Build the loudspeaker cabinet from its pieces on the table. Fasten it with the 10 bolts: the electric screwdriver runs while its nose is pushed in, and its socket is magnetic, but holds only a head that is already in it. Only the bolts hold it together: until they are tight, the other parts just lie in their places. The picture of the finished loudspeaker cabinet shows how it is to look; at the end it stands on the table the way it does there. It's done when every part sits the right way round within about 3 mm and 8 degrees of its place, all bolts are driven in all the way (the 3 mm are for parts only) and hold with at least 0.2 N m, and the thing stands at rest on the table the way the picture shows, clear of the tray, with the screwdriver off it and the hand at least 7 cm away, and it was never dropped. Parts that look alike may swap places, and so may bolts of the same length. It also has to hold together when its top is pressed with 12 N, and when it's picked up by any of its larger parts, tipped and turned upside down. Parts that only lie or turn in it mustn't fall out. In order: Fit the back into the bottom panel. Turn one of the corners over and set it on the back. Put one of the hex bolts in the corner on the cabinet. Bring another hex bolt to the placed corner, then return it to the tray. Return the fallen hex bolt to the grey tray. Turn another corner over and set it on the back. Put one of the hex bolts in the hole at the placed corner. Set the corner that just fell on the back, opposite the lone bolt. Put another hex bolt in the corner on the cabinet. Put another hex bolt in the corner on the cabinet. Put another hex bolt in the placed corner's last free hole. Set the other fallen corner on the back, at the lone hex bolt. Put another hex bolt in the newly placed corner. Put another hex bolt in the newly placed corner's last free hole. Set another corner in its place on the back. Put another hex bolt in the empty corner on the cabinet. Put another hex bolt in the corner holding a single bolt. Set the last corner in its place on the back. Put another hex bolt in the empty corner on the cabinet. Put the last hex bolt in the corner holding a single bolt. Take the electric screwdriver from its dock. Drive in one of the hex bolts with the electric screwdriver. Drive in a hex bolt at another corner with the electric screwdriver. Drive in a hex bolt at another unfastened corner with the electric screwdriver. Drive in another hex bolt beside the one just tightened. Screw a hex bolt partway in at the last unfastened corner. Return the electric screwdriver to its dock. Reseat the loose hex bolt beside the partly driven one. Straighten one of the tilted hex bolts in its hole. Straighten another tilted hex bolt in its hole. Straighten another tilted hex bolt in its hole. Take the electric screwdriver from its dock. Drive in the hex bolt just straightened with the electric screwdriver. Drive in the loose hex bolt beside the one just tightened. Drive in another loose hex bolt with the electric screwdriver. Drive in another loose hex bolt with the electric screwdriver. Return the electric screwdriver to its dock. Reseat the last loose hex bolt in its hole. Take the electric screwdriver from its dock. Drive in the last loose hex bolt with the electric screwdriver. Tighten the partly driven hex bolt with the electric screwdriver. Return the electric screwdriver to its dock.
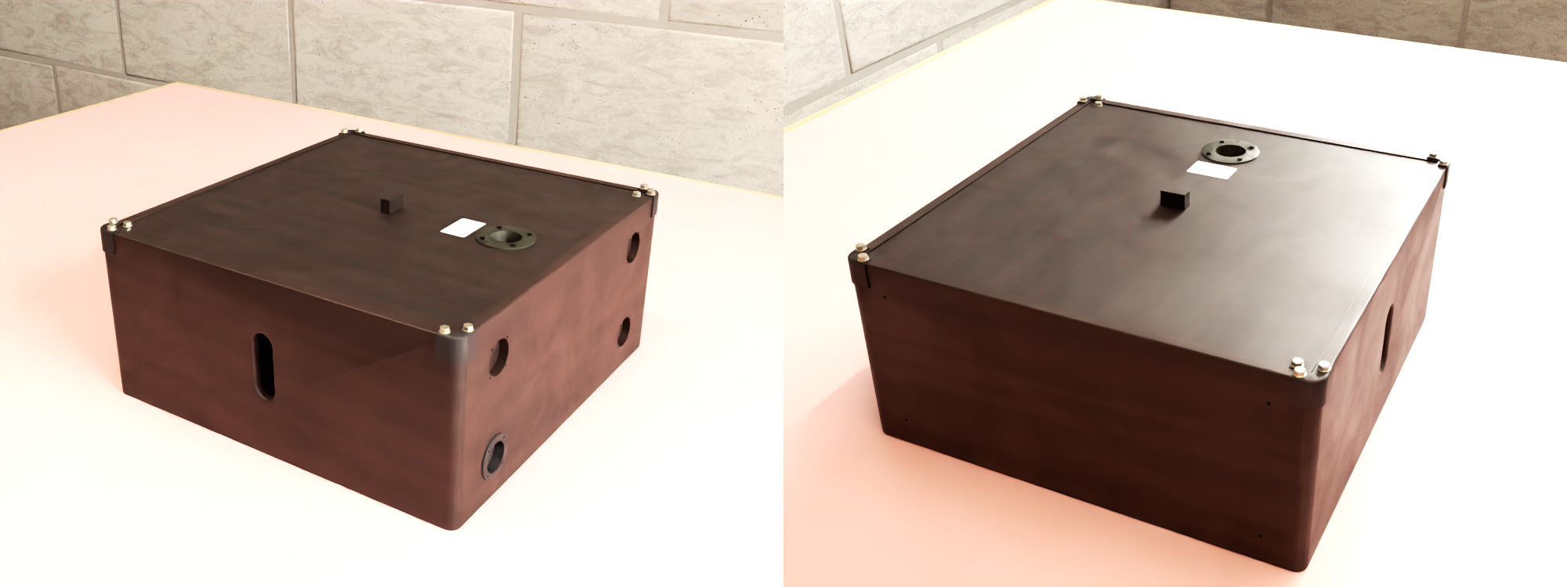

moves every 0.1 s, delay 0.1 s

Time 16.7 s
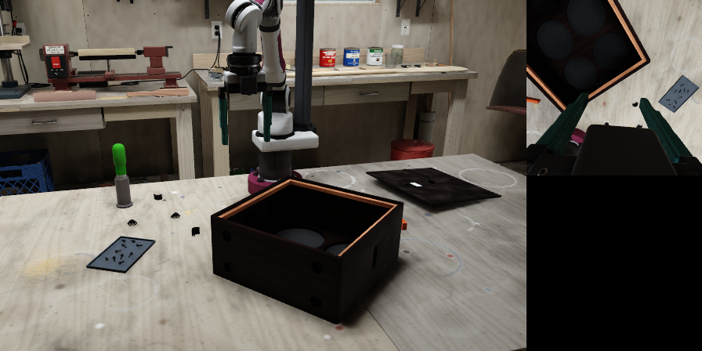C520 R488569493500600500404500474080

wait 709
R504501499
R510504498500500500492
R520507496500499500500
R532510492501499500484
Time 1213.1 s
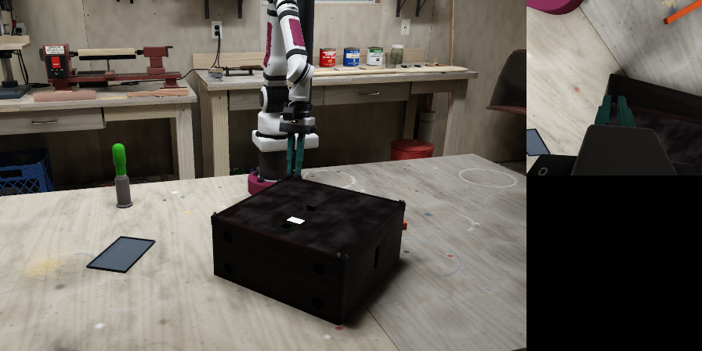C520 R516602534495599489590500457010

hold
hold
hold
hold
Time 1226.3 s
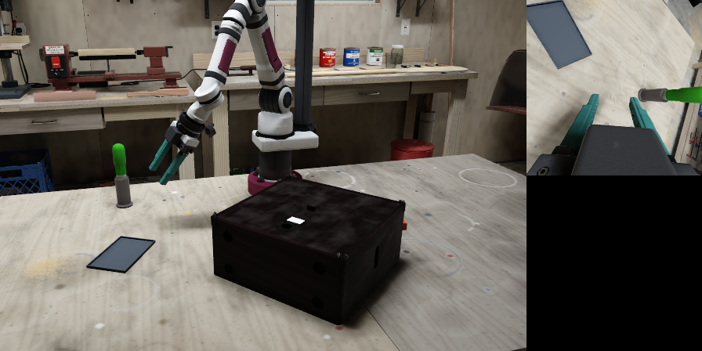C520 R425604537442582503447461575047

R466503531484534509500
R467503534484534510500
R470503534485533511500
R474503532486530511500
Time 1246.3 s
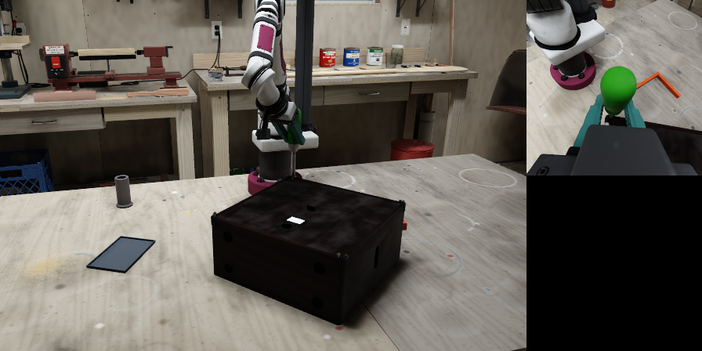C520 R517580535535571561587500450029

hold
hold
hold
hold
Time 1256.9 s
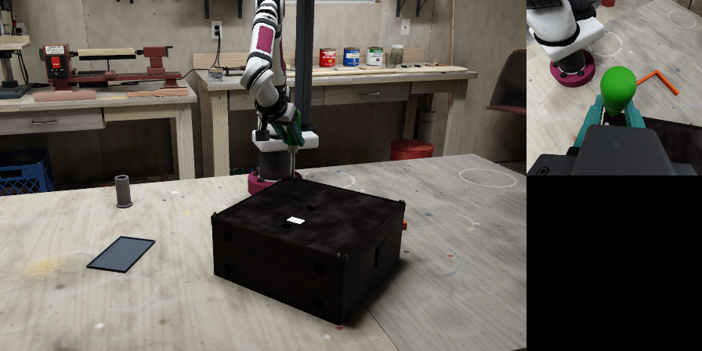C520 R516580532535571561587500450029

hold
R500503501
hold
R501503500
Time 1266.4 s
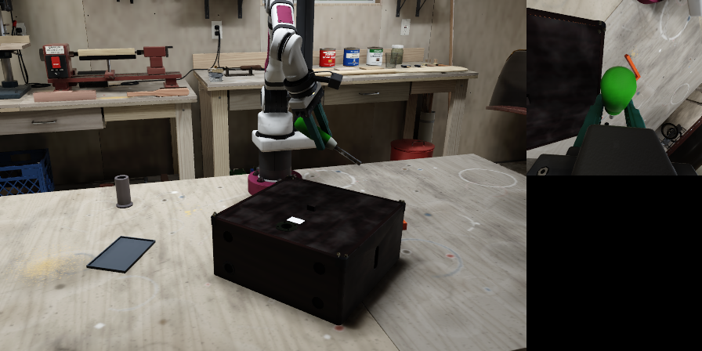C520 R534576515539588527542457580029

R516500487476470492500
R517499488476470492500
R517498487476470493500
R516498488476470495500
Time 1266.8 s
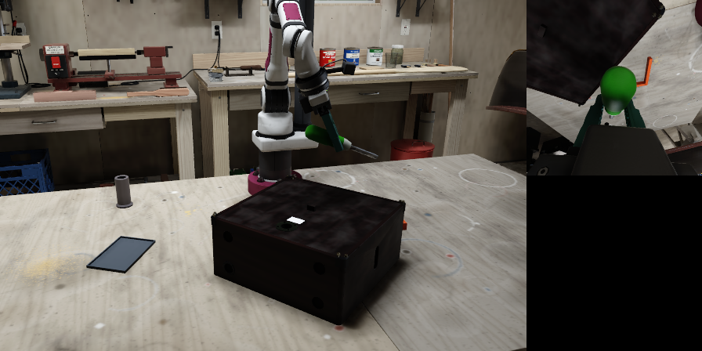C520 R541576509541590514496487599029

R516498488476470496500
R516498488476469497500
R516498488475469497500
R517498488475470498500
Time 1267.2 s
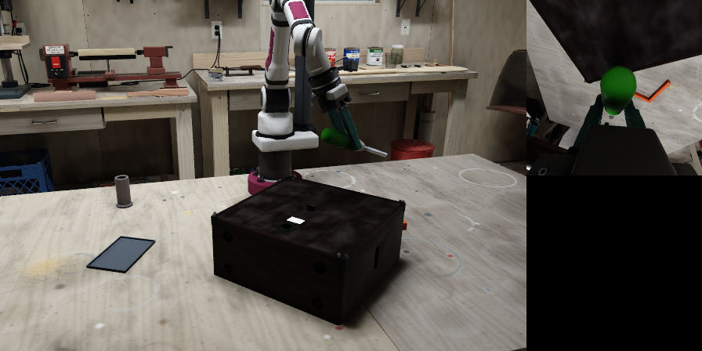C520 R548575503543590501452522585029

R517498487474470500500
R517498488474470501500
R517497489474471502500
R517497489474471503500
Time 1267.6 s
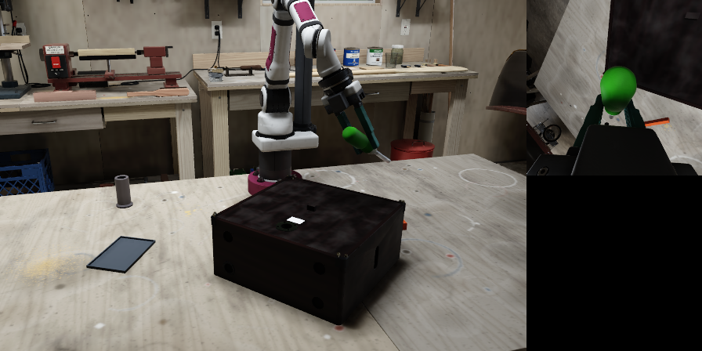C520 R556575498547588487422547542029

R517498490474471504500
R518497490473471505500
R518497490473472505500
R519497489473473506500
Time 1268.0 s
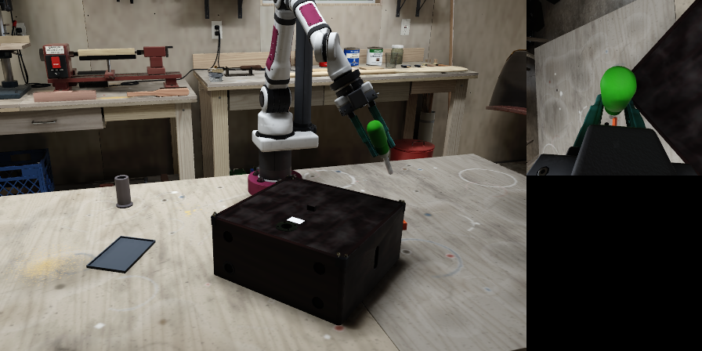C520 R564574494550583475413547485029

R519498488473474508500
R518498489473474509500
R517498491475477508500
R513499494479482506500
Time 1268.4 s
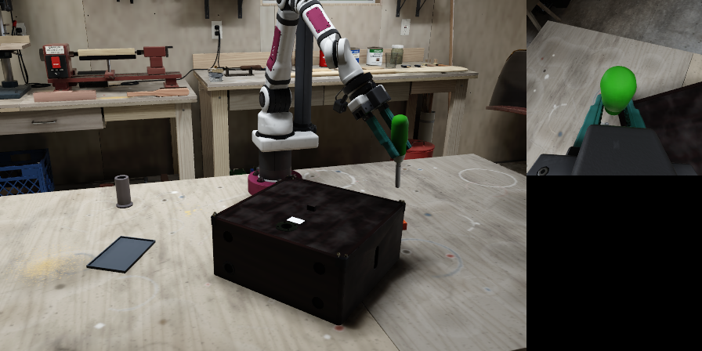C520 R572573489553577464425522437029

R509501496485487505500
R504503498492493503500
R501503499
hold
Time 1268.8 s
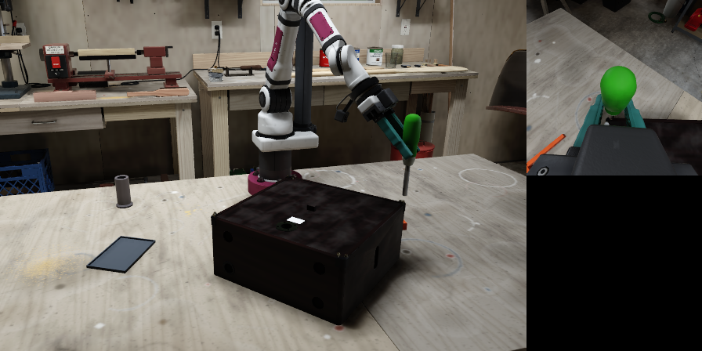C520 R576574487555572458439500421029

hold
hold
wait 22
R500501501
R499503501
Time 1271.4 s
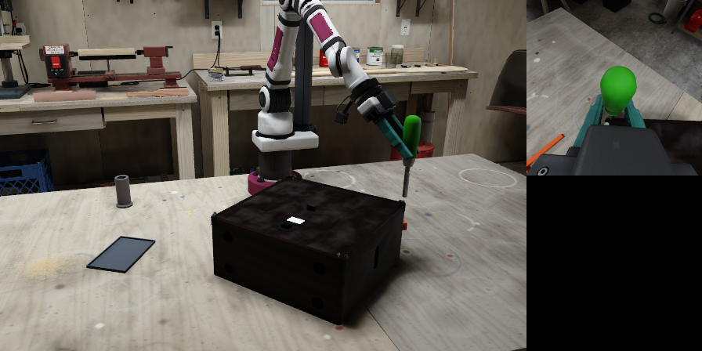C520 R576575487555572458439500421029

R499504501
R499504501
R499504501
R499503501
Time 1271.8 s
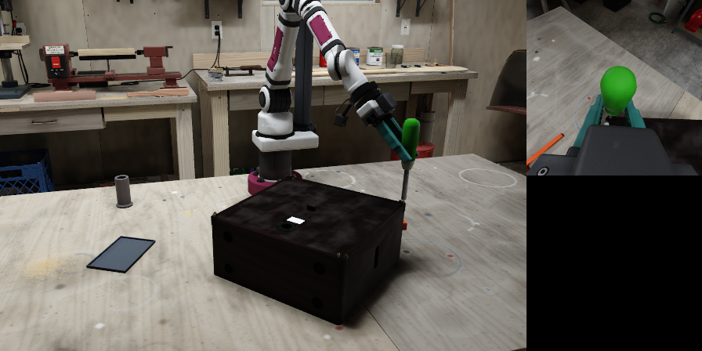C520 R576577487556572458439500421029

hold
R500501500
hold
R500502500
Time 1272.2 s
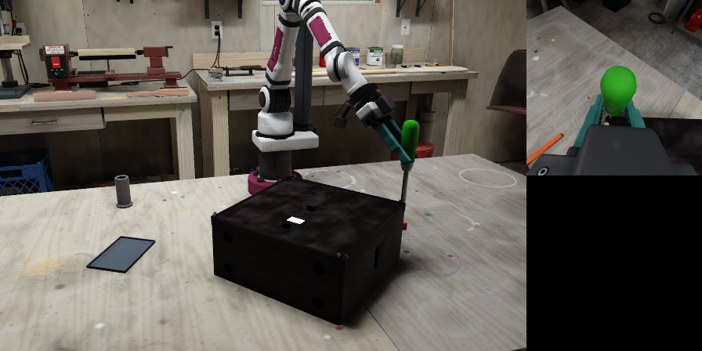C520 R576577487556571457439500421029

hold
R500503500
hold
R499503500
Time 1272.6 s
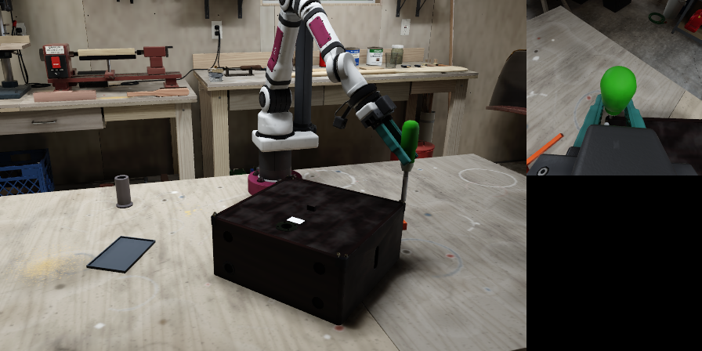C520 R576578487556571457439500421029

R499504500
hold
hold
hold
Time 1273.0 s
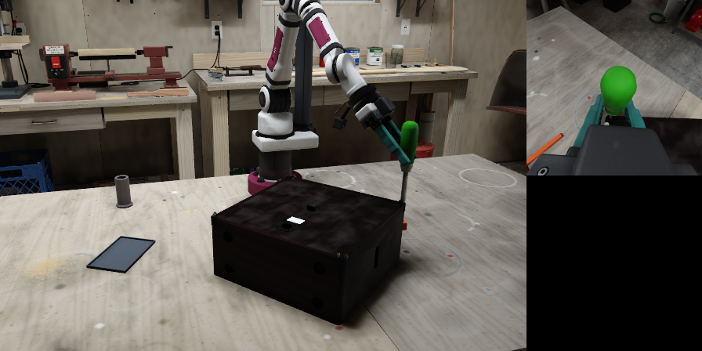C520 R575578487556571458439501421029

R501503499
hold
R500503500
hold
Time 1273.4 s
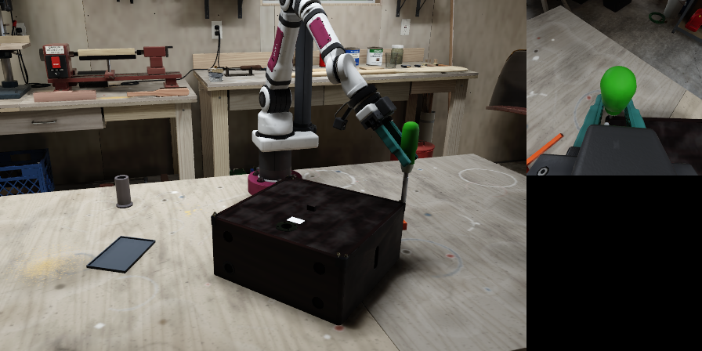C520 R576578487556571458439501421029

hold
R500503500
hold
R500504500
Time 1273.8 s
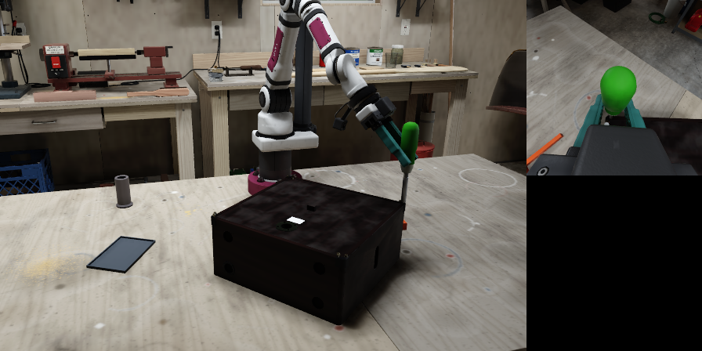C520 R576578487556571457439500421029

hold
hold
hold
R500504500
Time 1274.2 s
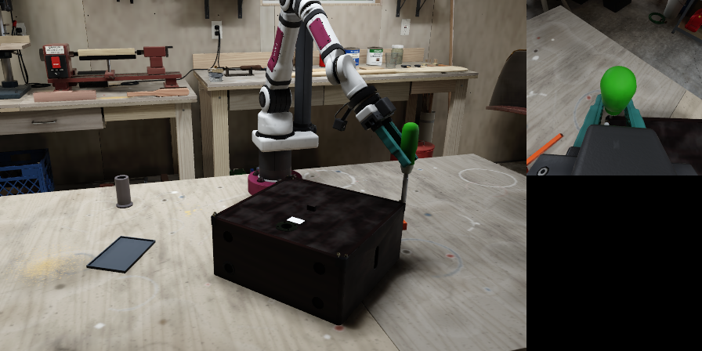C520 R576579487556571457439500421029

hold
hold
hold
R500504499
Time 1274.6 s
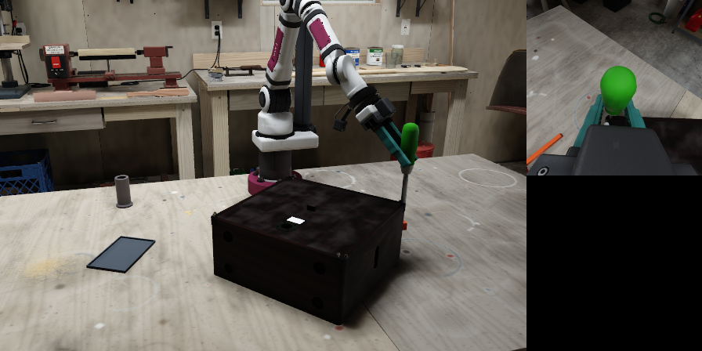C520 R576579487556571457439500421029

hold
hold
R500503500
hold
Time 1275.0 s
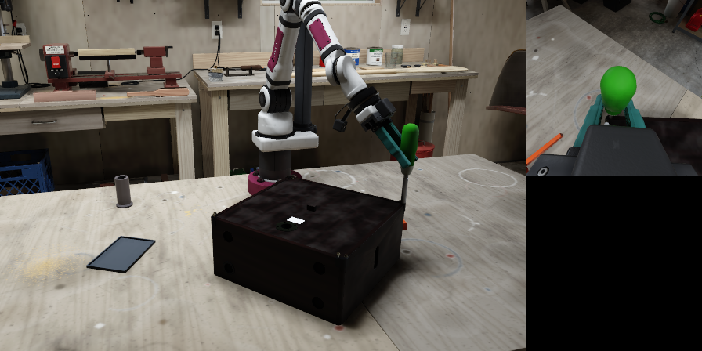C520 R576579487556571458439501421029

R499503500
hold
hold
R500504500
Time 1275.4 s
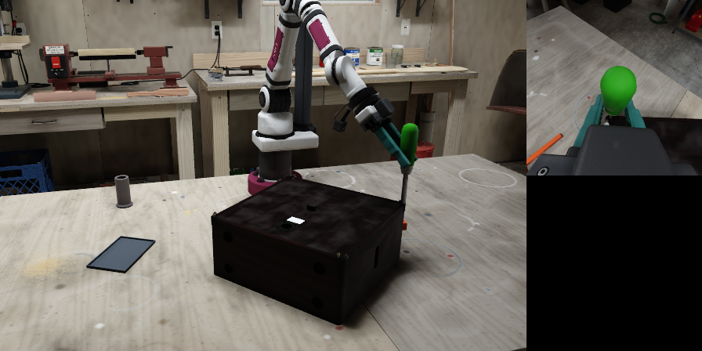C520 R576579487556571458439501421029

hold
hold
hold
hold
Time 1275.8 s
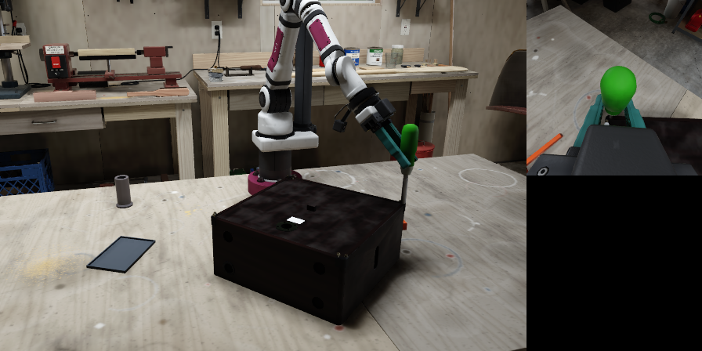C520 R576579487556571458439501421029

hold
hold
R500504501
hold
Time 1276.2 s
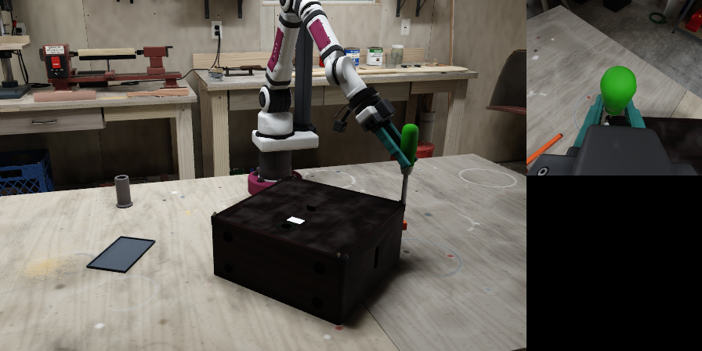C520 R576579487556571458439501421029

R500503500
R500503500
hold
hold
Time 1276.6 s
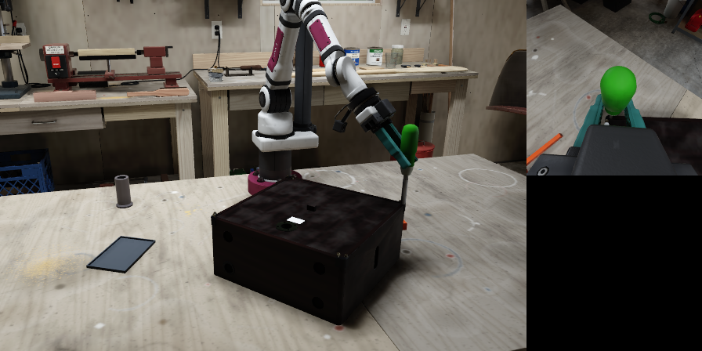C520 R576579487556571457439500421029

hold
hold
hold
hold
